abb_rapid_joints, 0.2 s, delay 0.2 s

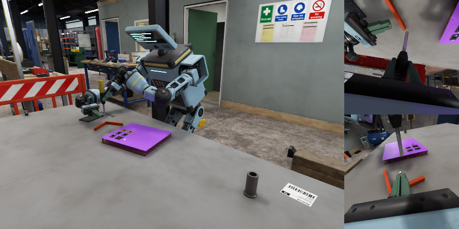R joints 86 19 -46 44 -62 85 -95, 616 -89 72, -17 93 -32, 98 20 5, 2. L joints 95 8 -60 98 25 -95 56, 612 -18 201, 70 -13 -70, 17 98 0, 30. Torso joints 370. Base. Camera 1184 1174 523, -66 -68 -32, -71 70 0
T_ROB_R: MoveAbsJ [85.8,18.7,-46.0,44.3,-62.0,84.9,-95.4], vmax, fine, tool0;
T_ROB_R: g_MoveTo 1.7;
T_ROB_L: MoveAbsJ [95.1,8.3,-60.0,98.5,25.1,-94.6,55.9], vmax, fine, tool0;
T_ROB_L: g_MoveTo 29.9;
Set_torso [370.4];
Set_base [0.0,0.0,0.0];

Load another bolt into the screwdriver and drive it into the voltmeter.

T_ROB_R: MoveAbsJ [83.1,15.4,-45.3,47.4,-61.4,77.6,-90.3], vmax, fine, tool0;
T_ROB_R: g_MoveTo 0.0;
T_ROB_L: MoveAbsJ [95.1,8.4,-60.1,98.4,25.2,-94.5,55.8], vmax, fine, tool0;
T_ROB_L: g_MoveTo 0.3;
Set_base [-0.1,0.1,0.0];
